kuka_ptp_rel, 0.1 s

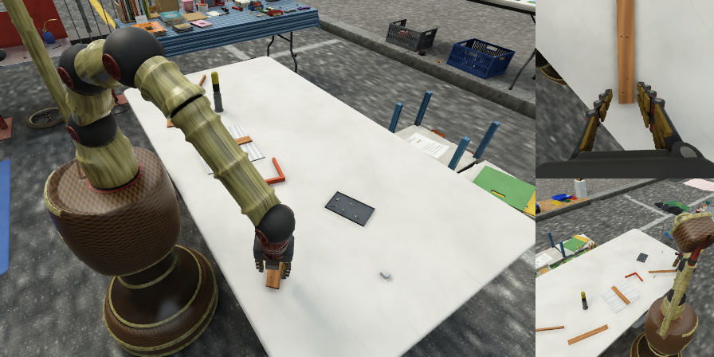R joints 67 29 31 74 13 54 51, 318 -547 62, 11 20 -97, 80 -60 -3, 51. Torso joints 152. Base. Camera 72 -932 814, 38 63 -68, 85 -52 -1

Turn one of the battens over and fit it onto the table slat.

PTP_REL {A1 -2.54, A2 -0.52, A3 -0.06, A4 0.65, A5 -2.68, A6 0.19, A7 4.30}
GRIP(52.7)
